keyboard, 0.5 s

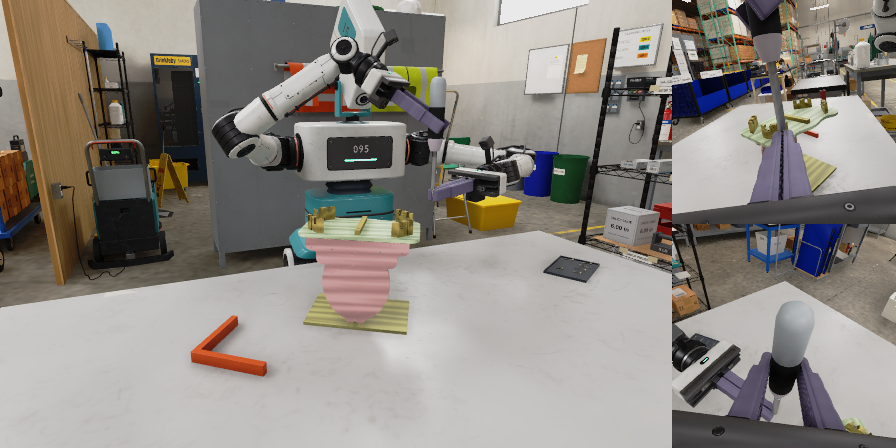R 211 40 888, 73 55 -39, -47 0 -88, 32. L 215 186 898, -80 9 -59, -59 0 80, 1. Base. Camera 409, 0 27 96, 100 0 0

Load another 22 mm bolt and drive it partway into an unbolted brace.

R> r14 x32 L> x1
